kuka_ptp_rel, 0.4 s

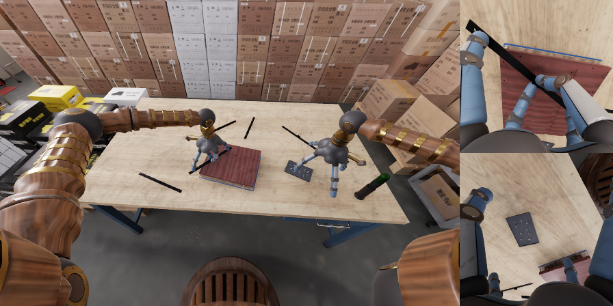R joints 76 86 -102 115 81 -81 -49, 568 -431 168, 0 0 -100, 0 100 0, 195, tips 0 -110 179, 146 0 158, 0 109 179, -146 0 158. L joints 32 84 -108 94 82 -73 -77, 690 104 90, 0 1 -100, 78 63 1, 2, tips 0 11 179, 116 0 177, 0 -11 179, -115 0 177. Torso joints 349. Base. Head 0 50. Camera 114 -2 829, 64 0 -77, 0 -100 0

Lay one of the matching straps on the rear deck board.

R: PTP_REL {A1 -0.01, A2 0.02, A3 0.01, A4 0.04, A5 0.01, A6 -0.02, A7 0.05}
L: PTP_REL {A1 -5.90, A2 0.46, A3 0.26, A4 -0.04, A5 0.51, A6 -0.29, A7 -18.39}
L: GRIP(0.0)
L: SET_thumb({thumb_x 0.0, thumb_y 1.0, thumb_z 0.2})
